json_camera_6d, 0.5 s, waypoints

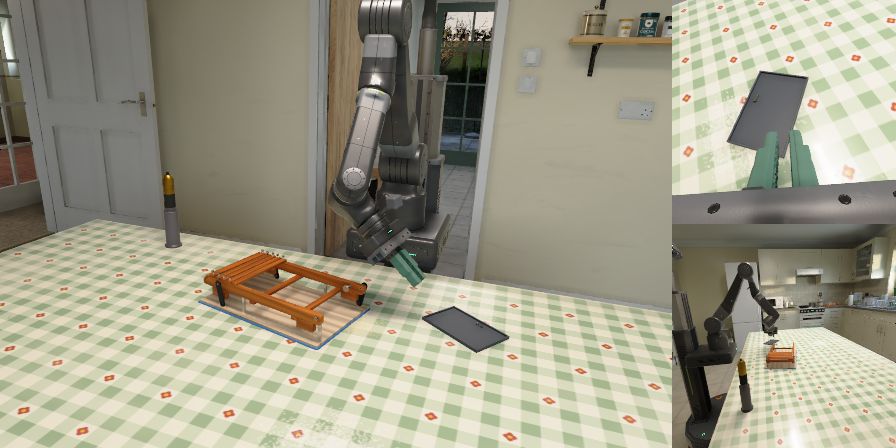R 164 110 983, 63 76 -14, -58 34 -74, 10. Base. Camera 504, 3 -95 -31
{"arm": {"position": [0.164, 0.110, 0.983], "rotation": [0.520, -0.549, -0.655, -0.579, 0.337, -0.742], "gripper": 0.010}, "base": [0.000, 0.000, 0.000]}

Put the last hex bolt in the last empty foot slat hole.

{"arm": {"position": [0.280, 0.162, 0.991], "rotation": [0.397, -0.617, -0.679, -0.761, 0.192, -0.619], "gripper": 0.010}, "base": [0.000, 0.000, 0.000]}
